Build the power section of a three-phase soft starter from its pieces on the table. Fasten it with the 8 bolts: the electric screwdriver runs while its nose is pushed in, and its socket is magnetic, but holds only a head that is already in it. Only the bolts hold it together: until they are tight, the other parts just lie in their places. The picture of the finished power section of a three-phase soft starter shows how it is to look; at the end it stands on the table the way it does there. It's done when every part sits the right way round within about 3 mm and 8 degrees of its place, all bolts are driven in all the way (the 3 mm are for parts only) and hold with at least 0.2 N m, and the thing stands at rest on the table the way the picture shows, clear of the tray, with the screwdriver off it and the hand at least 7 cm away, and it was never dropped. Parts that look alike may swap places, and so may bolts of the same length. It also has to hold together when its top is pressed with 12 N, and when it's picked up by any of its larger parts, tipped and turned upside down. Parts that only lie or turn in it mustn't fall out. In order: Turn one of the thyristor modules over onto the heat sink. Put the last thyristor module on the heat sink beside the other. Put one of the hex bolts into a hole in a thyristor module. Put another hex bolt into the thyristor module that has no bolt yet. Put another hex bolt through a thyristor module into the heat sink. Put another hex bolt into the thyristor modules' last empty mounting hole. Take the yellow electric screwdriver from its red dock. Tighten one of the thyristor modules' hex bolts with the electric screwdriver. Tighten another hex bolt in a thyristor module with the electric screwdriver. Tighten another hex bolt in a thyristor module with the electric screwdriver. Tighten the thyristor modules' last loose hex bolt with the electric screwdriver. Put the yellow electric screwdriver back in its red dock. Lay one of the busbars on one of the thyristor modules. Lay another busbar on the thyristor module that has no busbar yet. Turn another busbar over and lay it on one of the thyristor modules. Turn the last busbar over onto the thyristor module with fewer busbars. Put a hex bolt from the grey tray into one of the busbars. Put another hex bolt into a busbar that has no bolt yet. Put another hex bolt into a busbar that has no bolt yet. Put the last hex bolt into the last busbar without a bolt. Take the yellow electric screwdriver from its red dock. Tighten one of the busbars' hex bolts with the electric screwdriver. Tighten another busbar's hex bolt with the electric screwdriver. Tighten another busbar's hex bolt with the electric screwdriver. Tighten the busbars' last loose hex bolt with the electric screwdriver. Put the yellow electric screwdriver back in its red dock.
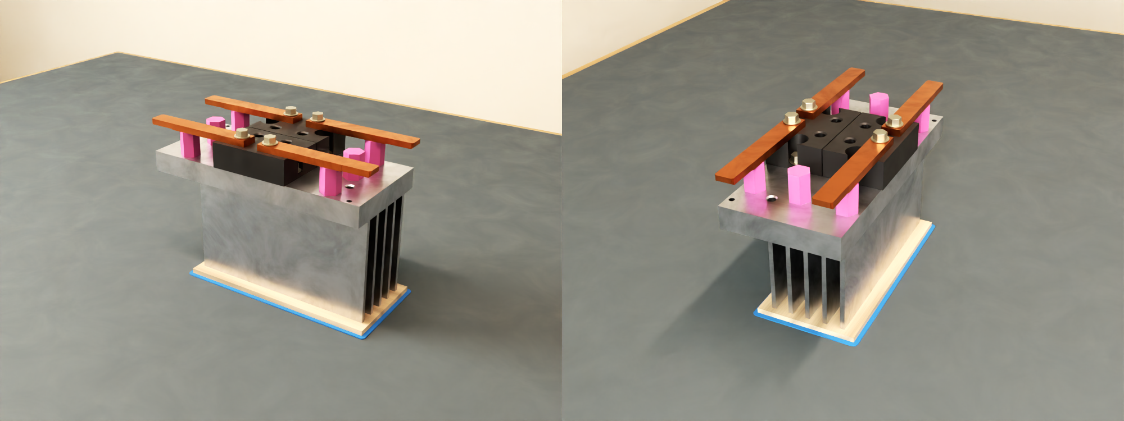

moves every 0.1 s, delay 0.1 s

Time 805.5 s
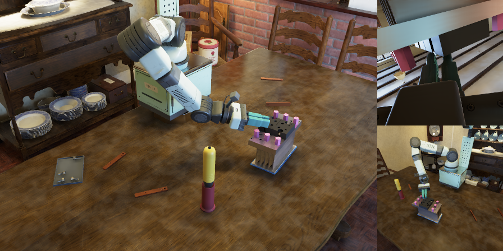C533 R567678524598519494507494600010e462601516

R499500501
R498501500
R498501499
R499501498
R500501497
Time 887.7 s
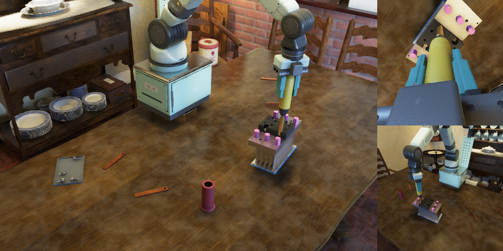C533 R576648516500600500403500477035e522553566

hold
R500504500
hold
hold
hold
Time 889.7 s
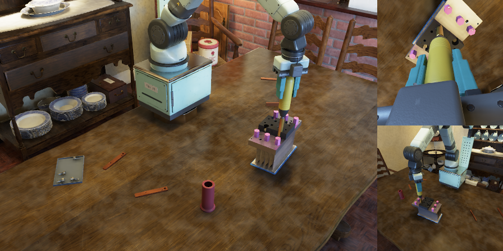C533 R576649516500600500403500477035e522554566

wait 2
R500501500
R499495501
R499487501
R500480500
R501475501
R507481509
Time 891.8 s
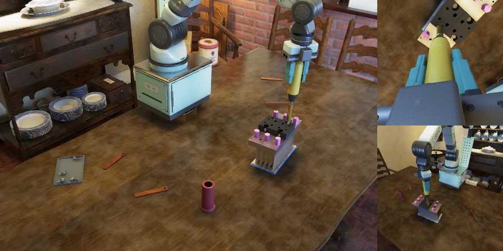C533 R585642529500600500403500477035e524551572

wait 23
R500500501
R500502501
R500503501
R500503500
R500503500
R500503500
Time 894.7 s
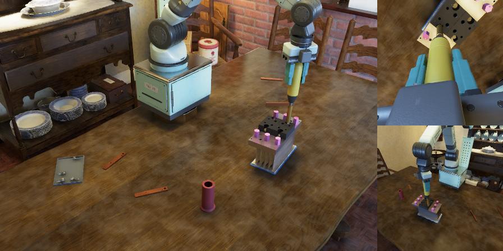C533 R585643529500600500403500477035e524552572

R500503500
R500503500
R500502500
R500502500
R500502500
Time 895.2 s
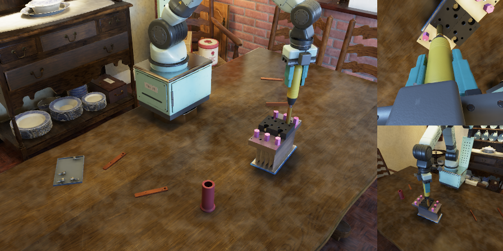C533 R585645529500600500403500477035e525552572

R499501500
R499502500
R500503500
R500504500
R500504500
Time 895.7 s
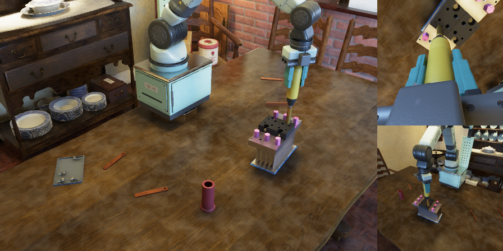C533 R585646529500600500403500477035e525552572

R500505500
hold
R499505501
R500504500
R500504500
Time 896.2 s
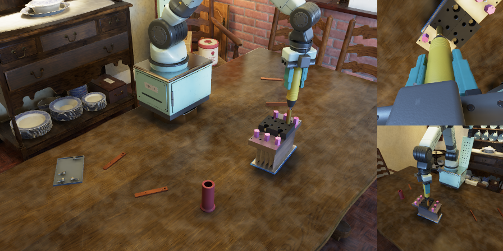C533 R585647529500600500403500477035e525553572

R500505500
hold
hold
hold
R500504501
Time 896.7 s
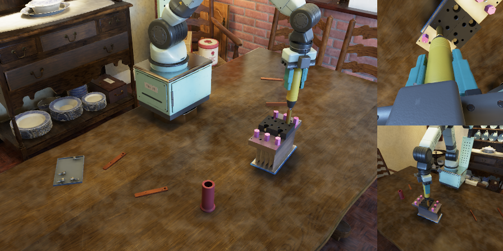C533 R585648529500600500403500477035e526553571

hold
hold
R500504500
R500504501
hold
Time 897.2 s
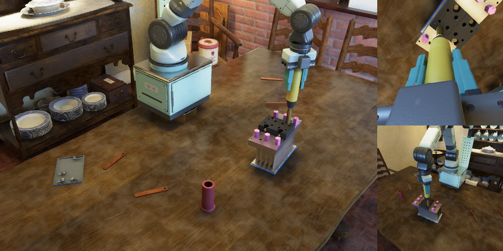C533 R585648529500600500403500477035e526553571

R500504501
hold
R500504500
R500504500
hold
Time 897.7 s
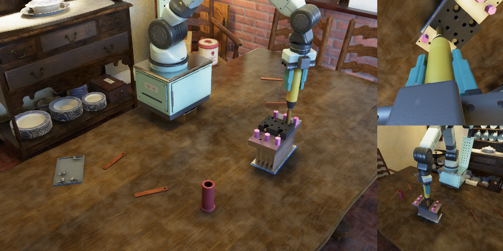C533 R585649529500600500403500477035e526553571

R500505500
hold
hold
hold
R500505500
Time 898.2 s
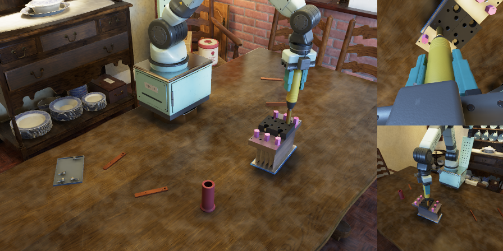C533 R585649529500600500403500477035e526553571

hold
hold
hold
R500505501
hold
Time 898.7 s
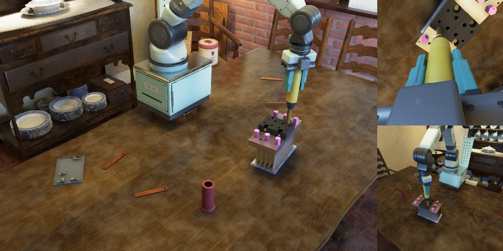C533 R585649529500600500403500477035e526553571

hold
hold
hold
hold
hold
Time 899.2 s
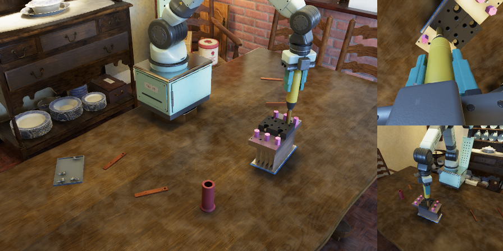C533 R585649529500600500403500476035e526553571

hold
hold
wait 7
R500499500
R500492501
R500485500
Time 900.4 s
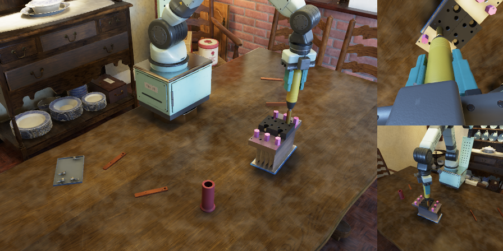C533 R585649529500600500403500477035e526553571

R500479500
R496478502
R489484507
R482490513
R478495517
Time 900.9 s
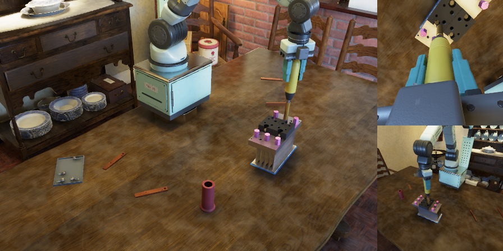C533 R582640531500600500403500477035e522550574

R480501516
R486505510
R492506505
hold
hold
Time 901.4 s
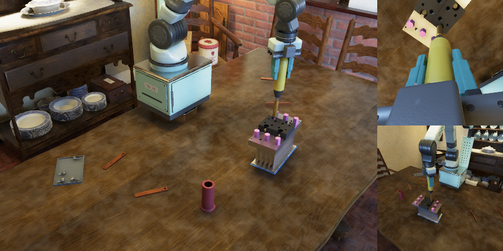C533 R574642537500600500403500477035e516545578

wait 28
R500500500
R499502500
R499503500
R500503500
R500502500
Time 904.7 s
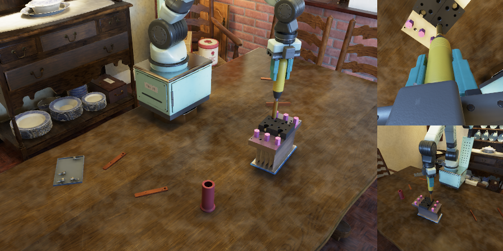C533 R574643537500600500403500477035e516545578

R500503500
R500502499
R500502499
R500501500
R500502500
